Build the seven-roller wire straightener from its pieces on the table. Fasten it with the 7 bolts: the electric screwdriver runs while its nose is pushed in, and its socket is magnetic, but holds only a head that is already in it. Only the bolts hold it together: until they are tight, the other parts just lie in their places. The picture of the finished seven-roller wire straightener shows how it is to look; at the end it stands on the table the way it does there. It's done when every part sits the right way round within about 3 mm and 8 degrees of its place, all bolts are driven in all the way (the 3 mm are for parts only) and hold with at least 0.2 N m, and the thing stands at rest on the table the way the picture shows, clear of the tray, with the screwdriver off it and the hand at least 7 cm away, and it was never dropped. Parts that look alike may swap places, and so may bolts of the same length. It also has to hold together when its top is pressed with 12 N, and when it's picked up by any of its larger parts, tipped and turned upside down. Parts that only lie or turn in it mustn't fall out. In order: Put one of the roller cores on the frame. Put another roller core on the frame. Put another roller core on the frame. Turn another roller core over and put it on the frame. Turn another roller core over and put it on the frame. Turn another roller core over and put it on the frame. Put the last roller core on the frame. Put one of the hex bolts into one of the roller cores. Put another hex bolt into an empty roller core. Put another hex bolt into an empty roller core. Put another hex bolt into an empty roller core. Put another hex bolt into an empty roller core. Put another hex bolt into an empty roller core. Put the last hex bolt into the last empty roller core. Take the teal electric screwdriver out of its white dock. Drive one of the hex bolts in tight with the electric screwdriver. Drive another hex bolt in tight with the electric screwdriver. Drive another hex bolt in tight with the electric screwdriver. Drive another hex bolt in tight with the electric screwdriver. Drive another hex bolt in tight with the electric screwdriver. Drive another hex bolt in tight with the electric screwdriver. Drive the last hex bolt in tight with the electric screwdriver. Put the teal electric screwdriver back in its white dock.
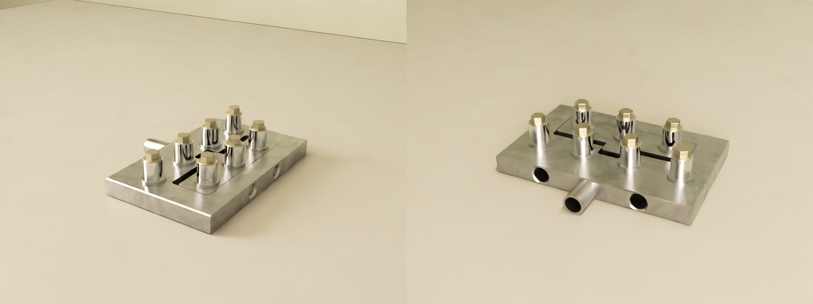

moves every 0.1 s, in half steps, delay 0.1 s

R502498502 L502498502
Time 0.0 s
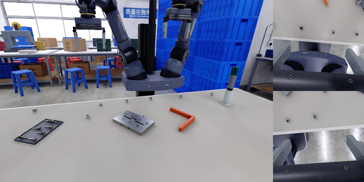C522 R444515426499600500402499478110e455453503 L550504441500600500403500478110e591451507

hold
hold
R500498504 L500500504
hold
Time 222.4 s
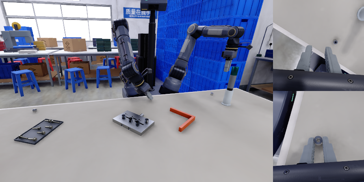C522 R522590447551581527547500412016e475488485 L647555475500600500427500432025e613491545

R500500504482500536500
R498504502477500545500e510490535
R498506500472500554500
R498504500468500558500
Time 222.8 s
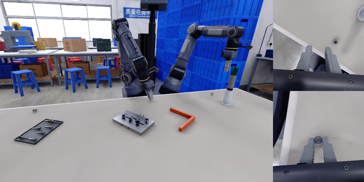C522 R522590447527595515547500411016e474486492 L647555475500600500427500432025e613491545

R498500498467500558500
R498498498467500560500
R498498498467500560500e616502543
R498496498468500558500
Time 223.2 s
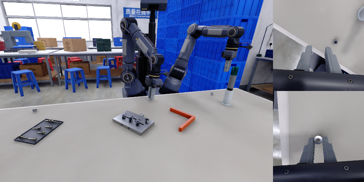C522 R522590447485599492547500412016e487485498 L647555475500600500427500432025e613491545

R498496500467500560500
R500496502469500560500
R500498502472500554500e629550553
R500500502477500543500
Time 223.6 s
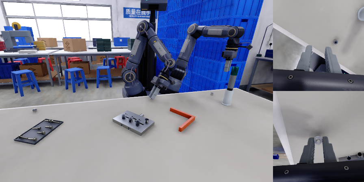C522 R523589447446579471547500412016e514489509 L647555475500600500427500432025e613491545

R498502502482500532500
R498504502488500521500
R498508502495500511500
R498512502498500504500
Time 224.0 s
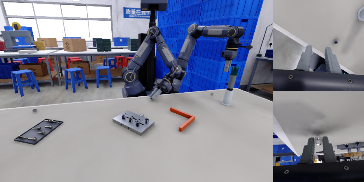C522 R523590447431562463547499412016e531498516 L647555475500600500427499432025e613491545

R498510500
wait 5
R498502500500500498514
R498502500500500498507
hold
hold
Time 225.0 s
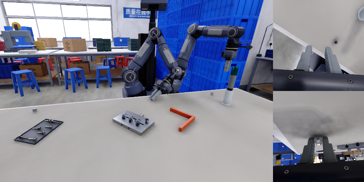C522 R523591447430561462547499412016e534500516 L647555475500600500427499432025e613491545

hold
hold
hold
hold
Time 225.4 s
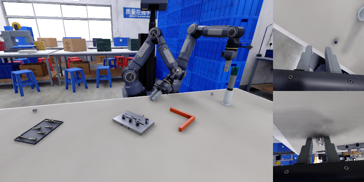C522 R523591447431561462547499412023e534500516 L647555475500600500427499432025e613491545

hold
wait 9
R498496500
R498486500
R498478500
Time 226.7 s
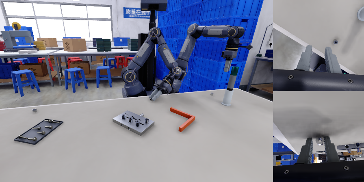C522 R523591447431562463547499412023e533500516 L647555475500600500427499432025e613491545

R498472500504500496500
R498472500507500489508
R496482500510500479500
R496494500516500468500
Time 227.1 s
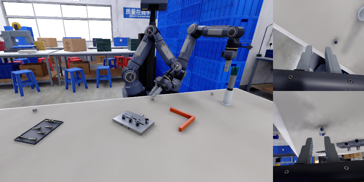C522 R523585447434566464547500412024e527496515 L647555475500600500427499432025e613491545

R496502500523500457500e407458464
R496506500526500451500
R496506500530500444500
R498504500531500440500
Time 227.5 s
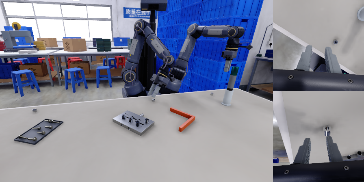C522 R522586447459588477547500412031e509488508 L647555475500600500427499432025e613491545

R500500500531500440500
R502498502531500440500
R502498504531500440500
R500496504533500440500
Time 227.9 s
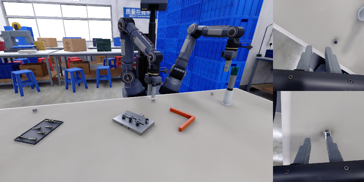C522 R522586447500600500547499412031e483485498 L647555475500600500427499432025e613491545

R500494502532500442500
R500490500530500442500
R500490500524500451500
R500490500520500461500e513504472
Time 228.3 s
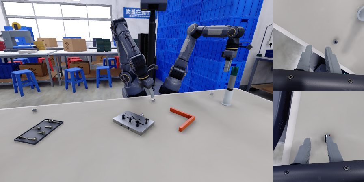C522 R522585447540589521547500411031e472486493 L647555475500600500427499432025e613491545

R500494500513500474500
R500496502508500483500
R498498502
hold
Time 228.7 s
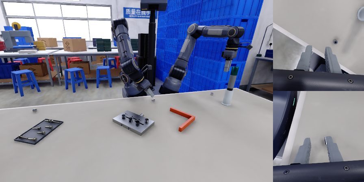C522 R522585447554579528546500411031e474487488 L647555475500600500427499432025e613491545

hold
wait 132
R498494502
R498484502
R500478500
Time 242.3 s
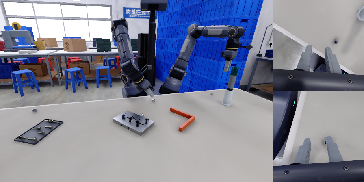C522 R522584447554579528547500411031e474487488 L647555475500600500427500432025e613491545

R504478496
R509492491
R512510484500498500500
R512522482
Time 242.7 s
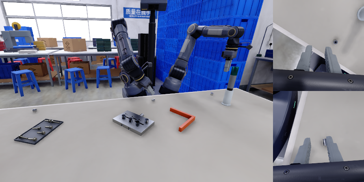C522 R523581446554579528546500411031e473487489 L647555475500600500427500432025e613491545

R508520485
R505512491
hold
hold
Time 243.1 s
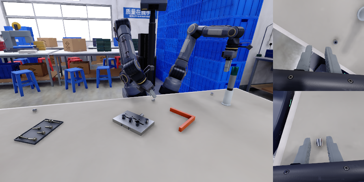C522 R525585443554579529547500412031e478488484 L647555475500600500427500432025e613491545

hold
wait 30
R498504502
R498514500
R498522500
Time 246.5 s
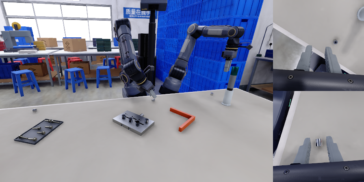C522 R525585443554579529547500412031e478488484 L647555475500600500427500432025e613491545

R498528500
R500524500500500500500
R500516502
R500508502
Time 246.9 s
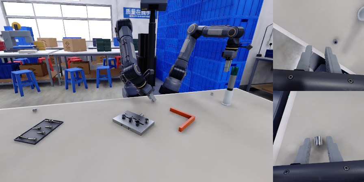C522 R525590442554579529547500412031e481489480 L647555475500600500427500432025e613491545

R498504502
hold
hold
R498498502500500500479
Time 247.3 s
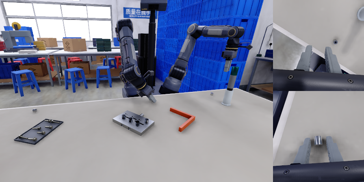C522 R525592442554579529547500412031e482489479 L647555475500600500427500432025e613491545

hold
hold
hold
hold
hold
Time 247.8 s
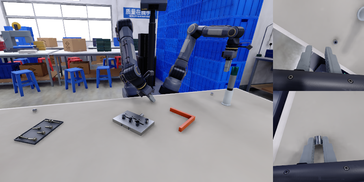C522 R525592443554579529547500412016e481489479 L647555475500600500427500432025e613491545

R500500500500500500493
hold
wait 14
R498492502
R500480502
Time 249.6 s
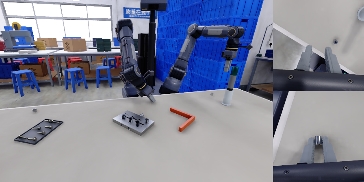C522 R525592442554579529547501412016e482489479 L647555475500600500427500432025e613491545

R498468500498500502500
R495462495497498506500
R492466483491496513500e497492527
R486478469486496522500
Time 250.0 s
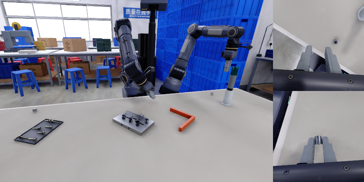C522 R525585441551581528548500412016e479488483 L647555475500600500427500432025e613491545

R481490454480494533500
R475496439475492543500
R472500429470490552500
R467500421464490557500e573500504
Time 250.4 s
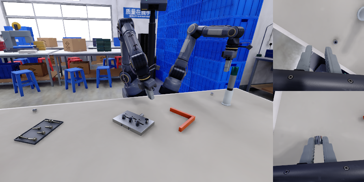C522 R520583431527595517552500415016e483487485 L647555475500600500427500432025e613491545

R464496418460490557500
R462494416460490555500
R462492414460488555500
R464488416458488555500e602524508
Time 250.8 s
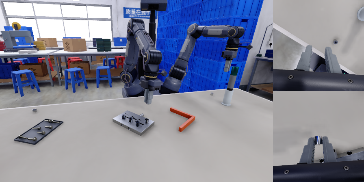C522 R513582413488599491558500419016e498488486 L647555475500600500427500432025e613491545

R466486417456488553500
R468488419456488553500
R471494425459490547500
R476500436464492540500
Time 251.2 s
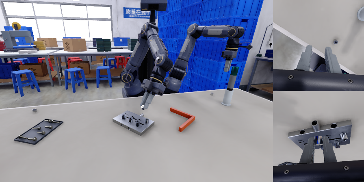C522 R507580396455580461565500424016e519494487 L647555475500600500427500432025e613491545

R480504452473494529500
R487506471482496518500e561546501
R490504485489496511500
hold
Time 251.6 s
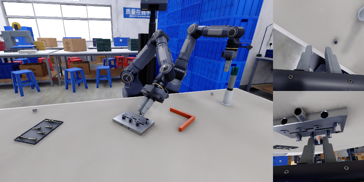C522 R505581387443563447568499427016e536505487 L647555475500600500427500432025e613491545

R496500500
hold
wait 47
R496502500
R494510499
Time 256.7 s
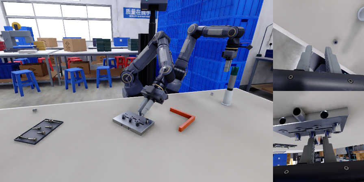C522 R504581387443561446569500427016e538507487 L647555475500600500427499432025e613491545

R490518497
R492522497
R494520499
R496514500
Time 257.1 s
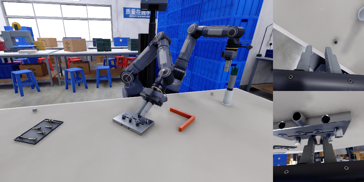C522 R503584386443561446569500427016e540508485 L647555475500600500427499432025e613491545

R496510502
hold
hold
hold
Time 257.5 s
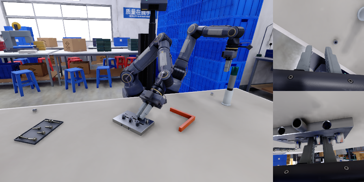C522 R503586386443561446569500427016e541509484 L647555475500600500427499432025e613491545

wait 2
R498500500500502498514
R498500500500502498511
R498500500500500500500
hold
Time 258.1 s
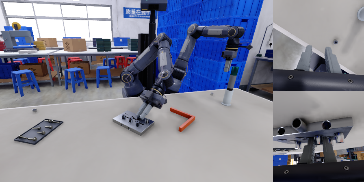C522 R503586386442561446568499427019e541509484 L647555475500600500427499432025e613491545

hold
hold
hold
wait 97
R498494502
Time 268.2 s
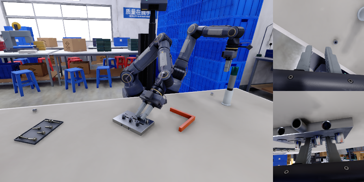C522 R503586386442561446568500427027e541510484 L647555475500600500427499432025e613491545

R498482502
R500468502502500498504
R507460507
R518462516505502493500
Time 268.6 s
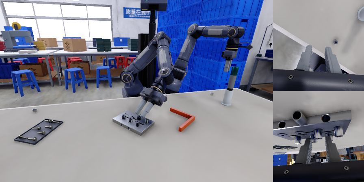C522 R503582386443562446568500427027e539507485 L647555475500600500427499432025e613491545

R533474524509506491500
R548486535513508486500
R566498547516508482500e484482514
R575504556519510476500
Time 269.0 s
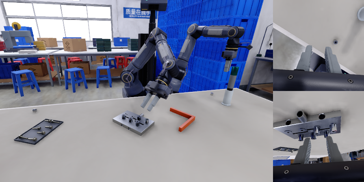C522 R511578392446570453565500424031e533502488 L647555475500600500427499432025e613491545

R584506563521512473500
R588506566521512473500
R592506568521512471500e489492509
R594508568521512469500
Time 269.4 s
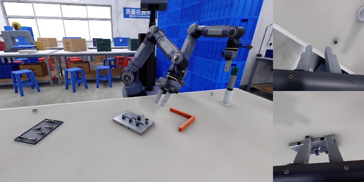C522 R529579405457584468559499419031e529498491 L647555475500600500427499432025e613491545

R594510568521512471500
R596510567521512469500
R596508565519512470500e498498500
R596506563518512468500
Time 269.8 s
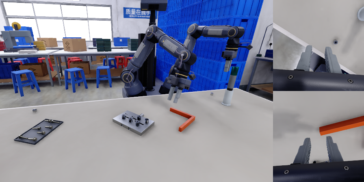C522 R549581418474595484552499415031e528497492 L647555475500600500427499432025e613491545

R596506565518512468500
R596504567518512468500e500500504
R598502567516512468500
R596500563514512468500
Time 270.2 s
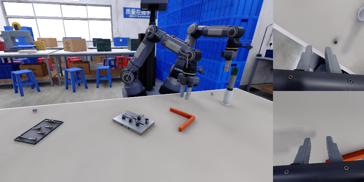C522 R569582432495600497545500410031e527497492 L647555475500600500427499432025e613491545

R598498563514512466500
R600498563514512466500e505502505
R598498561512512466500
R598498565512512466500
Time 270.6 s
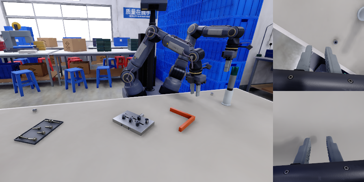C522 R590582444518598506537499407031e528497493 L647555475500600500427499432025e613491545

R594498568512512466500e505502509
R594498566512512466500
R596498561510512465500
R589500554508510467500e512506503
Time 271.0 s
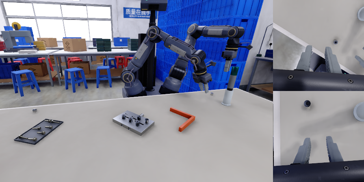C522 R611582458541590512529500404031e529498495 L647555475500600500427499432025e613491545

R576508548507510471500
R559512537505508477500
R537512524504506483500
R520508514
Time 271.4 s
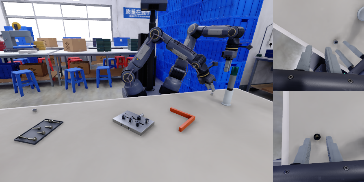C522 R626584467558581513523500403031e532499495 L647555475500600500427499432025e613491545

hold
R500500504500500498500
R498498500
hold
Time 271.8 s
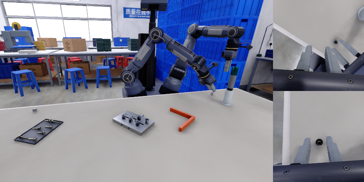C522 R627585468560579513522500402031e533500495 L647555475500600500427499432025e613491545

hold
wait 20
R498508502
R500518502
R500528502
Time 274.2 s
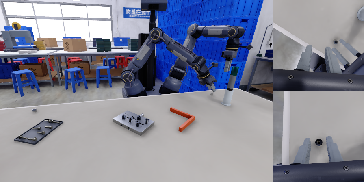C522 R627585468560579513522500402031e533500494 L647555475500600500427499432025e613491545

R498528502
R496524502e510508499
R496514500
hold
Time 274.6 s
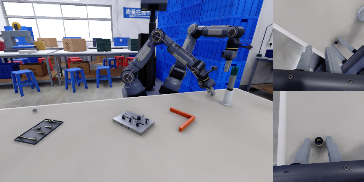C522 R627591468560579513522500402031e535502493 L647555475500600500427499432025e613491545

hold
R498498502500500500479
hold
hold
hold
